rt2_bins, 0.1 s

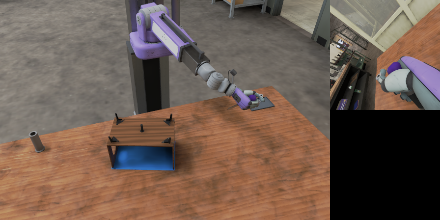R 740 329 252, 15 98 -16, 93 -20 -32, 0, tips 36 65 102, 19 31 74, 5 29 74, -8 26 69, -20 27 69. Base. Camera 1567 -364 1031, -74 20 -64, 29 96 -3

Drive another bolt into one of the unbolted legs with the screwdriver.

0 133 112 133 128 123 124 255 128 128 128 128 128 128 128 128 128 128 128 128 128 128 128 128 128 128
